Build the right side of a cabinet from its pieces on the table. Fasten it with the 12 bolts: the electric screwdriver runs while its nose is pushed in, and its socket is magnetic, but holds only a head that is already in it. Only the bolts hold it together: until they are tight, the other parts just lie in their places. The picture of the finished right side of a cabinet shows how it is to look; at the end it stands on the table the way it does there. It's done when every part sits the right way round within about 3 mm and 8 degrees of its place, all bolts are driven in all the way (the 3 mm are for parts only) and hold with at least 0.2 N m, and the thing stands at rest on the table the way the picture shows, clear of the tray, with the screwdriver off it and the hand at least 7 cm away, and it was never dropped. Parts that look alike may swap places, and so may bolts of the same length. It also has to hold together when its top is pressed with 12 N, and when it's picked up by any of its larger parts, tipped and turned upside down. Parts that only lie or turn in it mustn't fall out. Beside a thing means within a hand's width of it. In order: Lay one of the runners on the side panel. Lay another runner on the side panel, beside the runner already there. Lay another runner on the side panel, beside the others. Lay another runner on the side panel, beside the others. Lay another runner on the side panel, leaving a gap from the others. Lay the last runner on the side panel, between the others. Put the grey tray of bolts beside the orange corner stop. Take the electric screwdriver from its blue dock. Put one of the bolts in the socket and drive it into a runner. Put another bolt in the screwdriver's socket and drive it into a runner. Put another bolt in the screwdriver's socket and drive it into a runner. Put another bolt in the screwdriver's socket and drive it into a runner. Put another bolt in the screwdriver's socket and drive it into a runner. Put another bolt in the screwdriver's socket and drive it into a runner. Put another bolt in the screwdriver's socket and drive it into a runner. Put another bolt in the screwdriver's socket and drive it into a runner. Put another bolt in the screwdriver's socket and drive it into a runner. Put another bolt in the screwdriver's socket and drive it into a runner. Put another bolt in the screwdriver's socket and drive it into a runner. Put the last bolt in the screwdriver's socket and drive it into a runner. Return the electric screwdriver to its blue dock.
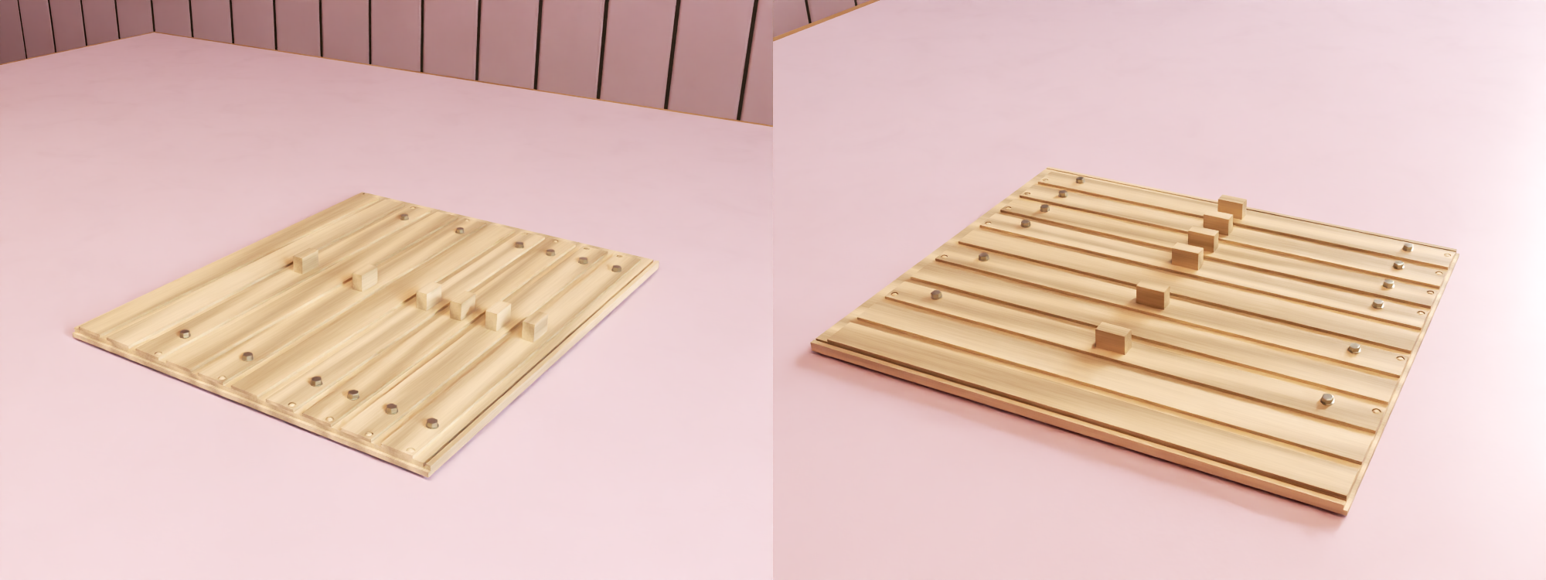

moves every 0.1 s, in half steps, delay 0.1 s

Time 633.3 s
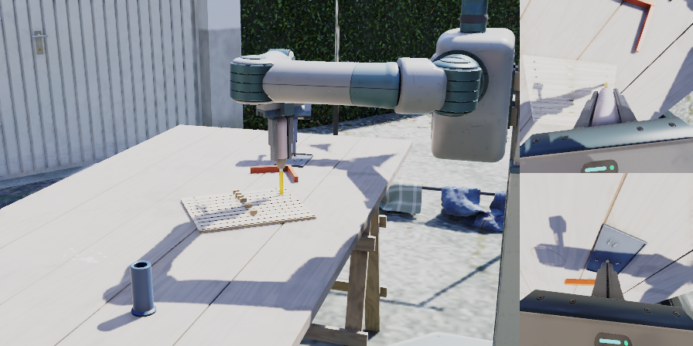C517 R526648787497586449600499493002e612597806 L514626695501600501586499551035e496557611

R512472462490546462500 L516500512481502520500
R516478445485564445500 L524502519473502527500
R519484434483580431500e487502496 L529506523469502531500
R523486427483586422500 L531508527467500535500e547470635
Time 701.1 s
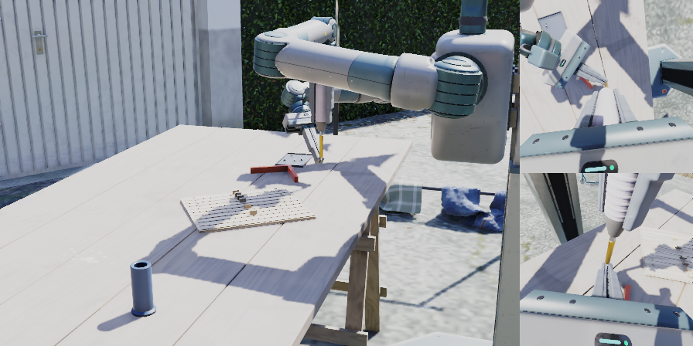C517 R544638730525563427405500467002e608595806 L545608728501600501590500457035e510548651

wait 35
L501496498
R502500496500500500515
R502500496500500500508
R502500496
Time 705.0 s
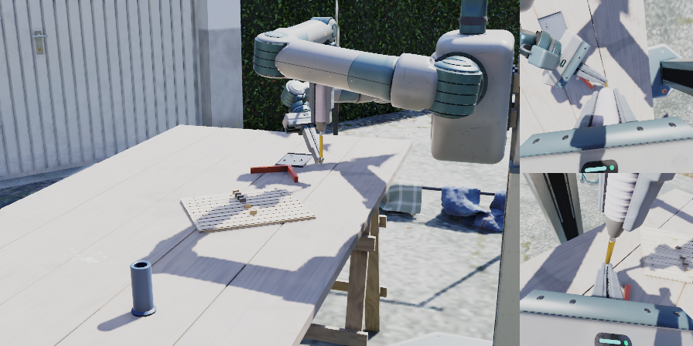C517 R544639730525564427405500467006e608595806 L545608728501600500590500457035e510548651

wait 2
R500498500 L502494496
R500498504 L502490496
R496498518502500501500 L497486492500498500500
R490500533 L494484486500492500500
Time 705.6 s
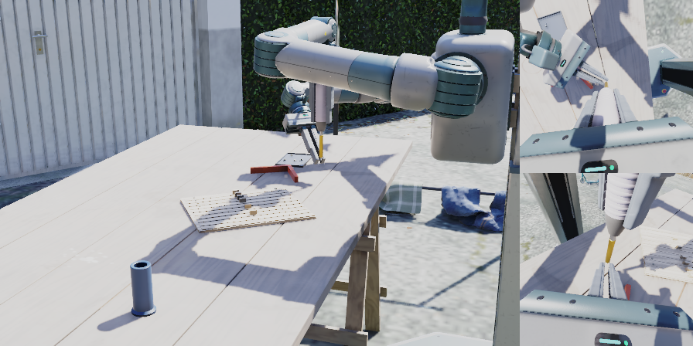C517 R544639730525564427405500467010e608595805 L545608728501600500590500457035e510548651

R485502557511504496500 L480488468500480500500
R481506580522508491503 L468494448500466500500
R478512603541516485503 L451504424500452500500
R476518620559522480496 L442514409500442500500
